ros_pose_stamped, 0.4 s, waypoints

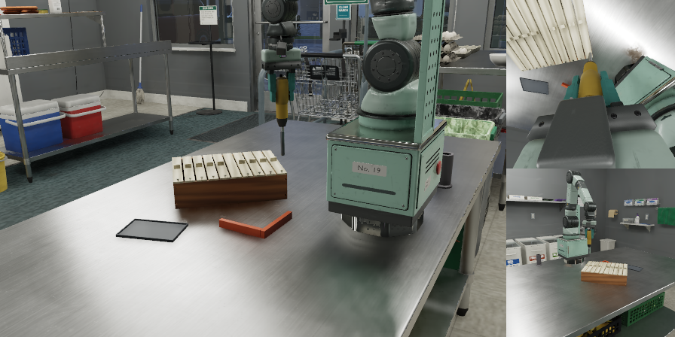R 295 -29 285, -1 -1 -100, -76 -65 1, 37. Camera -332 1118 513, 51 -80 -31, -85 -53 -3
pose: {position: {x: 0.2949, y: -0.0292, z: 0.2850}, orientation: {x: 0.909, y: -0.416, z: -0.001, w: 0.006}}
gripper: {position: 0.0374}

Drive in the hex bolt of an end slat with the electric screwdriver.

pose: {position: {x: 0.2941, y: -0.0026, z: 0.2623}, orientation: {x: 0.911, y: -0.413, z: -0.003, w: 0.002}}
gripper: {position: 0.0004}
